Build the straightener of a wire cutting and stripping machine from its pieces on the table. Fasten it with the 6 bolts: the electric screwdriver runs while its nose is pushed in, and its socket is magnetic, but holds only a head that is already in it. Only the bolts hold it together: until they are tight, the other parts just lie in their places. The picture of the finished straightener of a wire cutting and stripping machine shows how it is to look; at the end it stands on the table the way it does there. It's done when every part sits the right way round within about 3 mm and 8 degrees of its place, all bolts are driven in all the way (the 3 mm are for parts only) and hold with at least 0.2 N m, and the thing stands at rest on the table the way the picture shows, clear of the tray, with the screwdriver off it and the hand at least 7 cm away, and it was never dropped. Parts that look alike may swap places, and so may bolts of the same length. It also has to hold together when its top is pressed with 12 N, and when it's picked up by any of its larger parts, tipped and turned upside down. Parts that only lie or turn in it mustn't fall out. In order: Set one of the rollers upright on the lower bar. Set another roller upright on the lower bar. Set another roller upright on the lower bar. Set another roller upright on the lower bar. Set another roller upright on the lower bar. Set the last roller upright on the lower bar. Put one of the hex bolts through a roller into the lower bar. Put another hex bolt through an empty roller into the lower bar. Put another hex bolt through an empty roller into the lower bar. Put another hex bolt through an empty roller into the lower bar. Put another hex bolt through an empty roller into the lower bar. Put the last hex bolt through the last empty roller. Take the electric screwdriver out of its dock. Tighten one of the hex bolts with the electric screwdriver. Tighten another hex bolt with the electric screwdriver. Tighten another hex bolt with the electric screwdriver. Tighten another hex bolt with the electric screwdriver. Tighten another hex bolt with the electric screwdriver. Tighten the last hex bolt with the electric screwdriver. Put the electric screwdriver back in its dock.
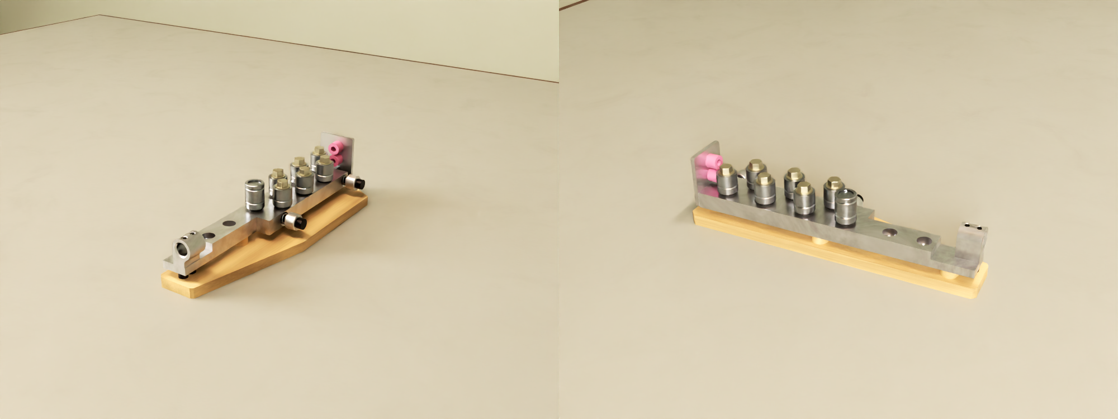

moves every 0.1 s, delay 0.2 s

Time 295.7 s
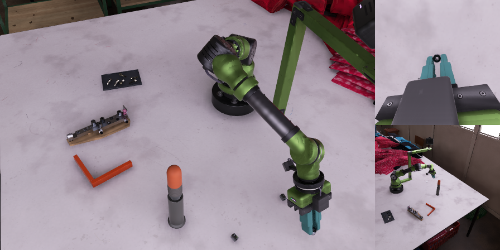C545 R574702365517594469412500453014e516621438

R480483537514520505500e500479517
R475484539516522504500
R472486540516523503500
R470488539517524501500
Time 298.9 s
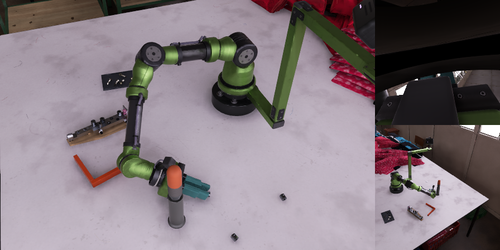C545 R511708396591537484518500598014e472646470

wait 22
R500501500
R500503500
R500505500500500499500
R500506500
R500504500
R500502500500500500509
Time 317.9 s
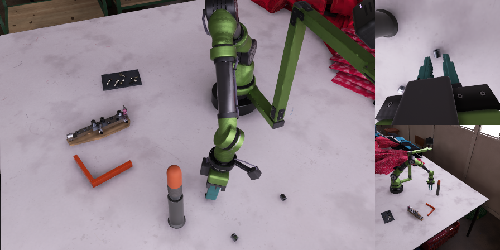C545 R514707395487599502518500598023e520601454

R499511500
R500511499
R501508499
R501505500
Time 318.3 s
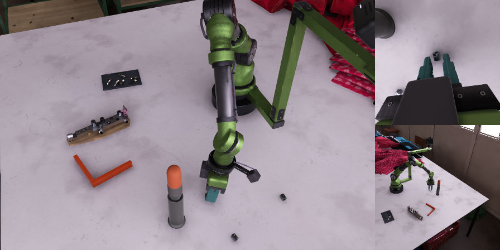C545 R513711396487599502517500599023e518603453

hold
hold
R500500500500500500497
hold
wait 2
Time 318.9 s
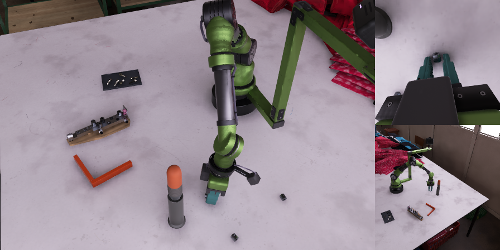C545 R514713395487599502517500599023e518604452

R500500500500500500497
hold
R500500500500500500497
hold
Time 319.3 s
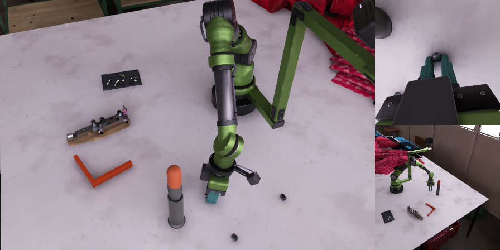C545 R514713395487599502517500599018e518604452

R500500500500500500497
hold
R500500500500500500497
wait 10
R500497500
R500494500
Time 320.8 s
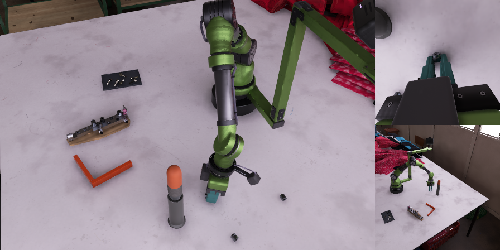C545 R514713396487599502517500599014e518604452

R500490500500499499500
R499487501
R495486504500496498500
R489486508500492495500
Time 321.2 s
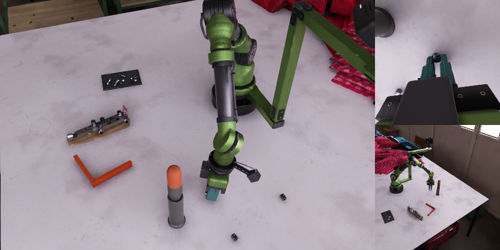C545 R514710396487599502516500599014e518603453

R482488513500487491500
R476490519500482488500
R472491524501478486500
R471490526503475485500
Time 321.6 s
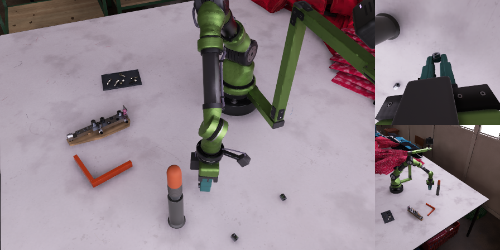C545 R508704400497600500501500600014e514599460

R472489528504474484500
R473489529506474484500
R472490529507474485500e473516509
R472492528509473486500
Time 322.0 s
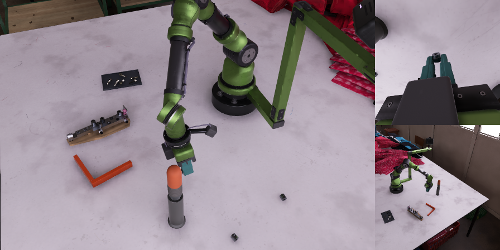C545 R494699414521597509461500592014e499601472

R473494528510473487500
R474495528511474488500
R474496527513474489500
R474496526514473490500
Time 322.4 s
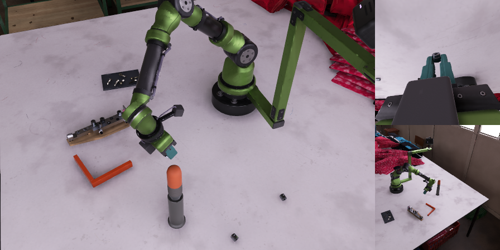C545 R484696425532590529432500573014e492607473

R473496526515473492500
R473495525516473493500
R472495525516473495500
R471496525516474497500
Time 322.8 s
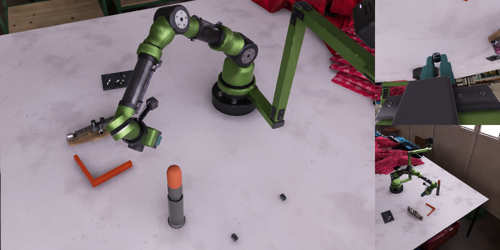C545 R473694437527577558409500542014e489614466

R471497525517474498500
R470498524517473499500
R469499525517473501500
R468499526517474503500
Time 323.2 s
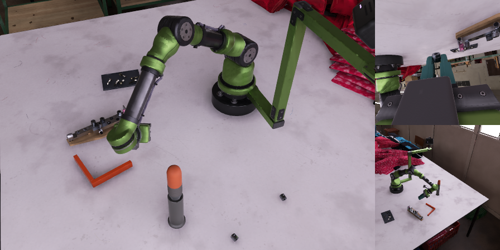C545 R460693448503559581400500504014e492618459

R467500527516474505500e500497503
R467502528515473506500
R469503529514475507500
R472503528513477507500
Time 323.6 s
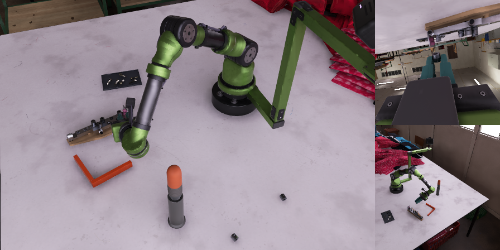C545 R446693460467536587406500465014e493617457

R479505523510481506500
R485507517506486505500
R491510510504492504500
R496513505502496502500
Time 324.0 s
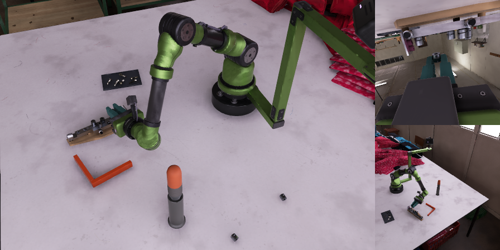C545 R436695471438517577422501437014e492616459

R499512502
R499509501
R499505500
hold
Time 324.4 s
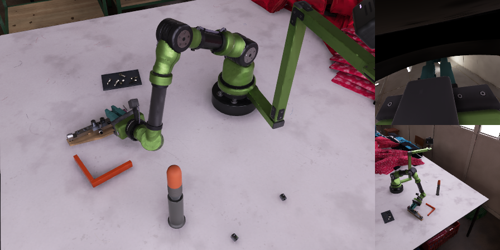C545 R434699473433514573426500433014e490620458

hold
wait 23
R500501500
R499503500501500501500
R499504500
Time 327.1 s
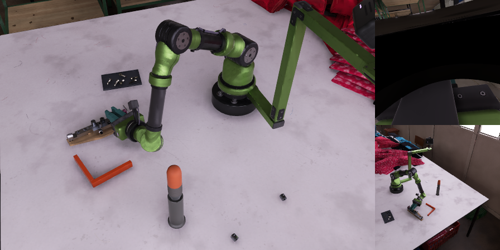C545 R434700473434514573426500433014e490621457

R499505500e496505500
hold
R500502500500500500504
hold
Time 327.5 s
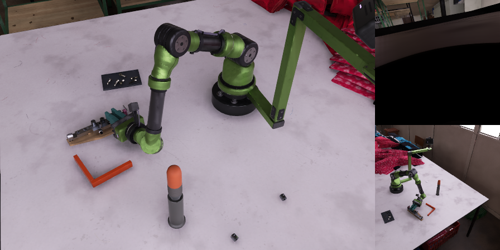C545 R433702473433513574426500433014e489623457

hold
hold
hold
hold
hold
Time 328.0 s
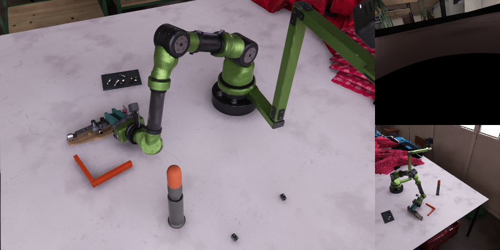C545 R433702473433513574426500433018e489624457

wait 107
R500499499
R501496498
R503492497
R505487495
R507484494500502499500
R509484494499505498500
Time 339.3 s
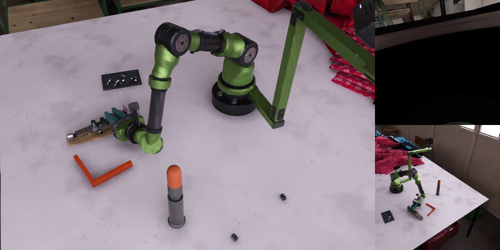C545 R434701473434513574426500433018e490622457

R513486494496509498500
R518489494494515496500
R523491493492520495500
R528492491490525494500e500496504
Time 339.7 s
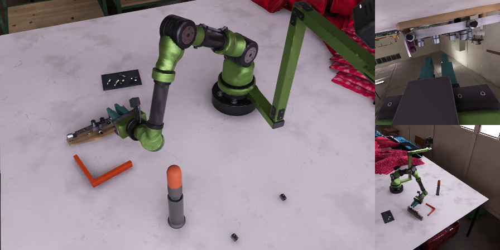C545 R438694470439516578421500439018e493617458

R531493488488527495500
R532494485487528496500
R533495482487529497506
R533496480486529498500
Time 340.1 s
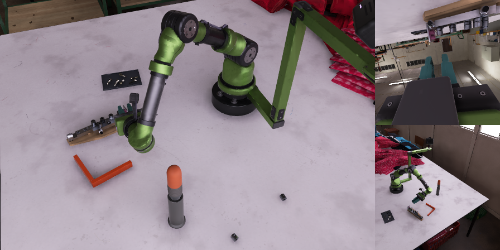C545 R450690466471533590405500469018e494614459

R533497478486528500500
R533498476487528502500e493498510
R532499475487528503500
R530500475487528504500
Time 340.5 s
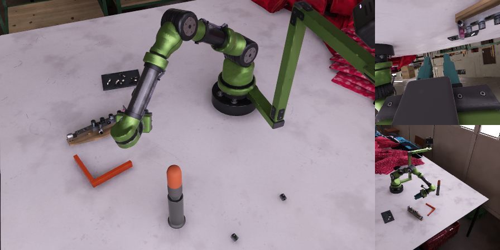C545 R464688456510552585401500512024e494614460

R529501474488528506500
R529503471489529507500
R529503469489529508500
R528502468489528510500
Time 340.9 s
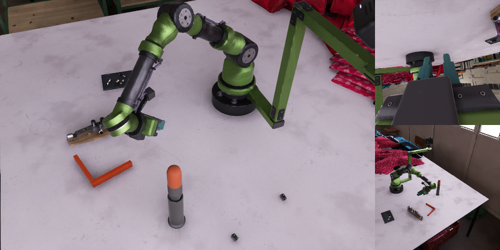C545 R477688445538568563414500551024e491611466

R528502467491528511500
R528502466492529511500
R529503464493528512500
R529504461494528513500
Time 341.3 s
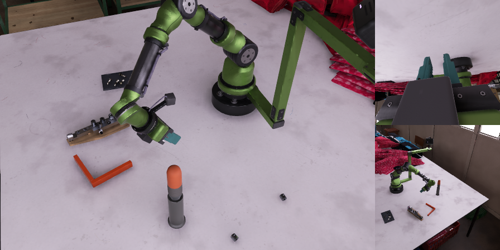C545 R491689428548583530448500585024e496603472

R528505459496528514500
R527506459497529514500
R527506458498528514500
R527506458500527513500
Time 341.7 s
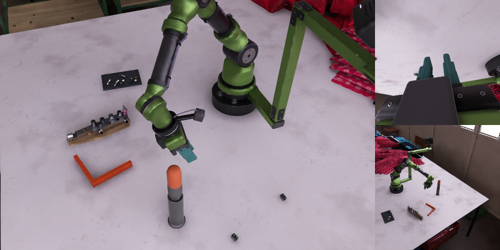C545 R501691413539592508482499598024e504598471

R526507458501527513500
R524509458503527513500
R523510458504527513500
R524512457505527513500
